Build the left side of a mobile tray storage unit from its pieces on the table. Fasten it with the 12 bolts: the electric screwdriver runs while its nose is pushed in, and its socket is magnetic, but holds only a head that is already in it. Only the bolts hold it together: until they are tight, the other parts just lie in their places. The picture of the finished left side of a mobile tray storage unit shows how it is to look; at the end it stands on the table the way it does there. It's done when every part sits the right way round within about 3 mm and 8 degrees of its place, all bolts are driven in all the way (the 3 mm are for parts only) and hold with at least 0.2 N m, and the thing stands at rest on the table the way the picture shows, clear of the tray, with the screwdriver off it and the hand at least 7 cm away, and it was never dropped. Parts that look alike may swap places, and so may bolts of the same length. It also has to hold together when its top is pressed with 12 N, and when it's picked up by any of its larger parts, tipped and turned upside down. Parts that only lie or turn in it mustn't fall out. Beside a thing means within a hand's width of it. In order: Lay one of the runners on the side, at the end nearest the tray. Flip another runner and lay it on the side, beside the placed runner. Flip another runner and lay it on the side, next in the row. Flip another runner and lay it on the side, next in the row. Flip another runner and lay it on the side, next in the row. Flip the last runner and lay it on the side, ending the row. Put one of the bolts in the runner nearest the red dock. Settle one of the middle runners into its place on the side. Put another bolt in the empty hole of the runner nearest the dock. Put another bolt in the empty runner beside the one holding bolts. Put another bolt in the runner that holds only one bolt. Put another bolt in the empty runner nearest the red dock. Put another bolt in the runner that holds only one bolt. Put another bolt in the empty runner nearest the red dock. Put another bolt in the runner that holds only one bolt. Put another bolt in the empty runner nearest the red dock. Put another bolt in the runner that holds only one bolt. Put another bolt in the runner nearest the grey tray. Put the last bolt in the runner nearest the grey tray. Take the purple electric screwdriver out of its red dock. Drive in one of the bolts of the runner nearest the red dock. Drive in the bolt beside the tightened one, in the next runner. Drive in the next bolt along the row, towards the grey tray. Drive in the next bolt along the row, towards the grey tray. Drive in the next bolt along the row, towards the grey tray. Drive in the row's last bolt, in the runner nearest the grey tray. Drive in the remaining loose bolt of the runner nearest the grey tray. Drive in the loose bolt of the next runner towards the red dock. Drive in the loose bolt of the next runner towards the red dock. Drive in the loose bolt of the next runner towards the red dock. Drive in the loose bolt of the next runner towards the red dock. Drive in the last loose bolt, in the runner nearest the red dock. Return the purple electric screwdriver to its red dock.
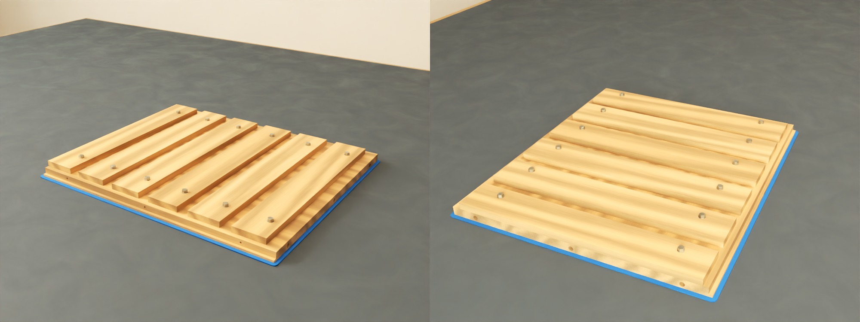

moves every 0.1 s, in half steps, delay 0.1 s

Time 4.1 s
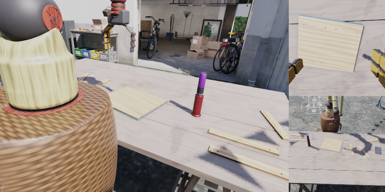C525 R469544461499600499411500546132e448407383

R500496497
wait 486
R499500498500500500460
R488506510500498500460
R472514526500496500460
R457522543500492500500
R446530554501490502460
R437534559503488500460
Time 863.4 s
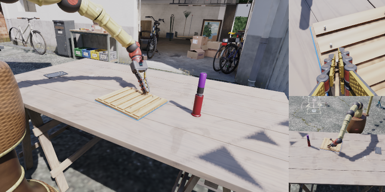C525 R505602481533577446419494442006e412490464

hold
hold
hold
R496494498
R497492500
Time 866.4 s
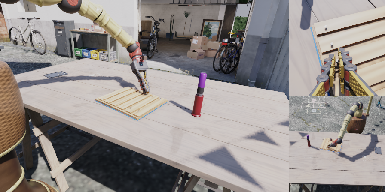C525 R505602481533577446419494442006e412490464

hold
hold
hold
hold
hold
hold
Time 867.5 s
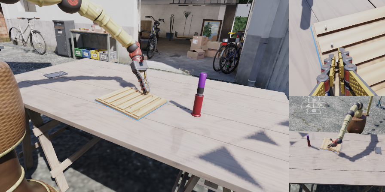C525 R505602481533577446419494442006e412490464

hold
R497492497
R496490498
R496492498
R494496499
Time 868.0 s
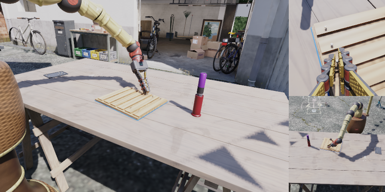C525 R505601481533577446419494442006e412490464

R496500498
R496500498
R496500498
R496500498
hold
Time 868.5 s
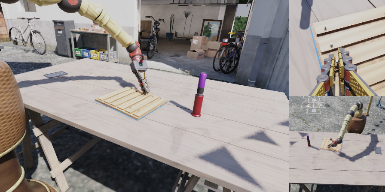C525 R505602481533577446419494442006e412490464

R497502497
hold
R496496498
hold
hold
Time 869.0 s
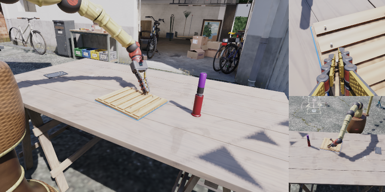C525 R505602481533577446419494442006e412490464

hold
hold
hold
hold
hold
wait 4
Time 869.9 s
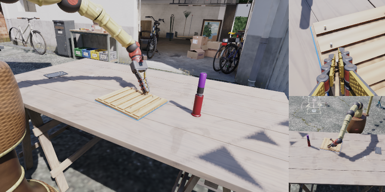C525 R505602481533577446419494442006e412490464

hold
hold
hold
hold
hold
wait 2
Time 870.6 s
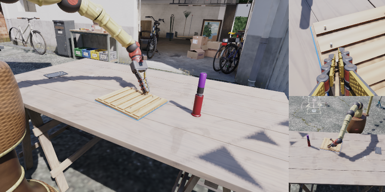C525 R505602481533577446419494442006e412490464

hold
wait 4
R497496497
R497494497
R497492497
R497492497
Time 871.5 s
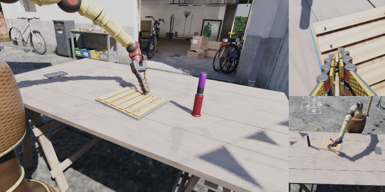C525 R505602481533577446419494442006e412490464

R499494496
hold
R499496498
R497498500
hold
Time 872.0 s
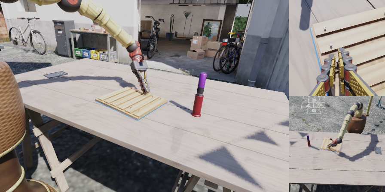C525 R505601480533577446419494442006e412489463

R497498500
R497498500
R497500500
hold
R497496500
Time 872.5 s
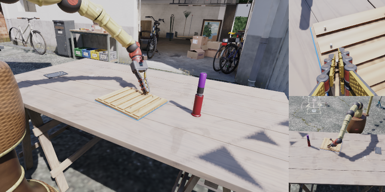C525 R505602481533577446419494442006e412490464

hold
hold
hold
hold
hold
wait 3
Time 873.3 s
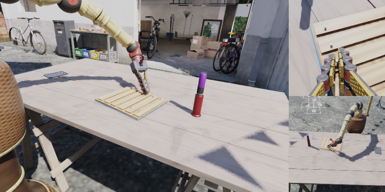C525 R505602481533577446419494442006e412490464

hold
hold
hold
hold
hold
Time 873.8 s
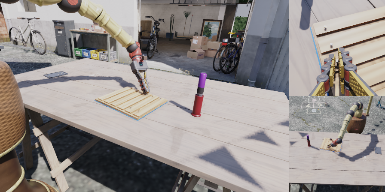C525 R505602481533577446419494442006e412490464

hold
hold
hold
hold
hold
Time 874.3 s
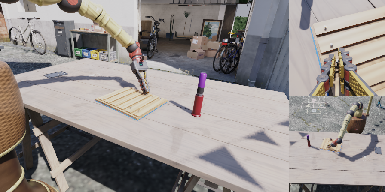C525 R505602481533577446419494442006e412490464

hold
hold
hold
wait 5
R496492498
hold
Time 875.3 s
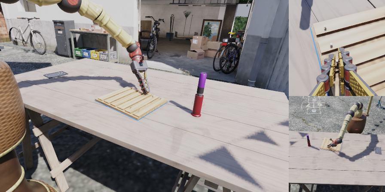C525 R505602481533577446419494442006e412490464

R496492501
R494496502
R496498501
R497500500
hold
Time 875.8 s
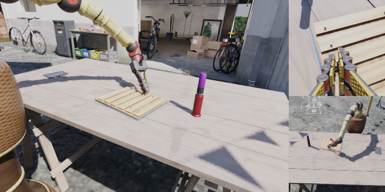C525 R504602481533577446419494442006e412490464

R499498498
R497500497
R497502497
R496502498
R497496500
R496496498
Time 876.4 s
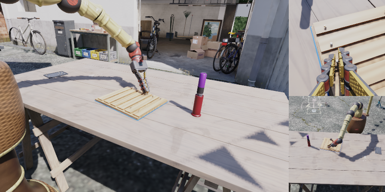C525 R505602481533577446419494442006e412490464

hold
hold
hold
hold
hold
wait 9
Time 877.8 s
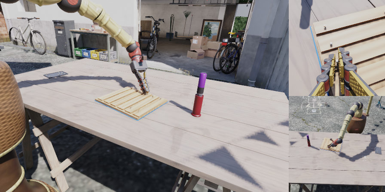C525 R504602481533577446419494442006e412490464

hold
hold
hold
hold
hold
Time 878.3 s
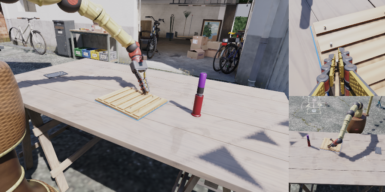C525 R504602481533577446419494442006e412490464

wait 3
R497494497
R499490498
hold
R499492498
R499496498
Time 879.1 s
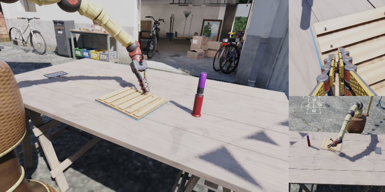C525 R505601481533577446419494442006e412489464

R499498498
R499500498
hold
hold
R497498500
R497500500
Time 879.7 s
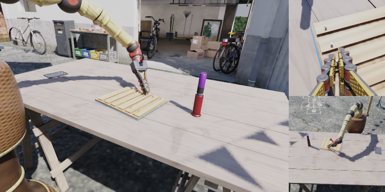C525 R505602481533577446419494442006e412490464

R496502498
hold
R497496500
hold
hold
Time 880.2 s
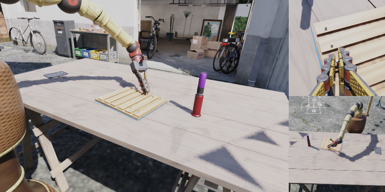C525 R505602481533577446419494442006e412491464

R496496498
hold
hold
hold
hold
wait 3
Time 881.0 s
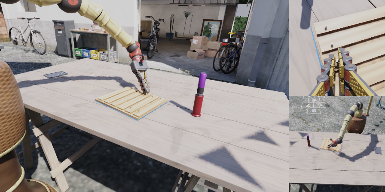C525 R505602481533577446419494442006e412490464

hold
hold
hold
hold
hold
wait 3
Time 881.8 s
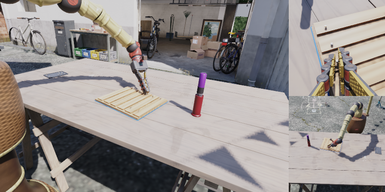C525 R505602481533577446419494442006e412490464

hold
hold
hold
hold
hold
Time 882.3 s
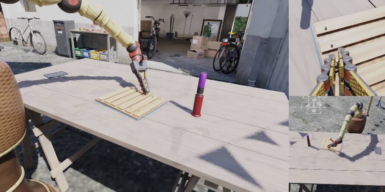C525 R505602481533577446419494442006e412490464

R496494498
R496492498
hold
hold
hold
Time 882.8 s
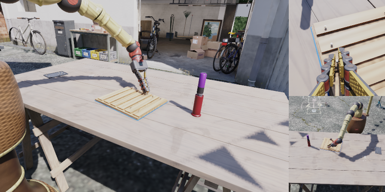C525 R505601481533577446419494442006e412490464

R497498497
R497500497
R497500497
R499500498
R499502498
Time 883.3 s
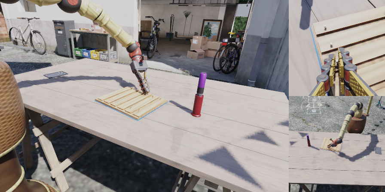C525 R505602481533577446419494442006e412490464

R497496500
hold
hold
hold
hold
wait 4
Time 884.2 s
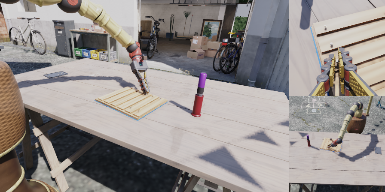C525 R505602481533577446419494442006e412490464

hold
hold
hold
hold
hold
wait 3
